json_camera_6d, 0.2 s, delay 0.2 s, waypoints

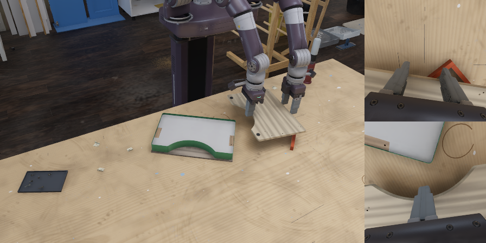R 271 -35 1354, -2 79 62, -29 -60 75, 0. L 446 -64 1395, 2 78 63, 28 60 -75, 60. Base. Camera 899, -1 -78 -62
{"right": {"position": [0.271, -0.035, 1.354], "rotation": [-0.958, 0.162, -0.237, -0.287, -0.597, 0.749], "gripper": 0.000}, "left": {"position": [0.446, -0.064, 1.395], "rotation": [0.959, -0.194, 0.207, 0.283, 0.597, -0.750], "gripper": 0.060}, "base": [0.000, 0.000, 0.000]}

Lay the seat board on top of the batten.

{"right": {"position": [0.278, -0.038, 1.354], "rotation": [-0.958, 0.181, -0.223, -0.287, -0.593, 0.753], "gripper": 0.000}, "left": {"position": [0.441, -0.063, 1.393], "rotation": [0.958, -0.182, 0.223, 0.288, 0.594, -0.751], "gripper": 0.060}, "base": [-0.005, -0.060, -0.003]}
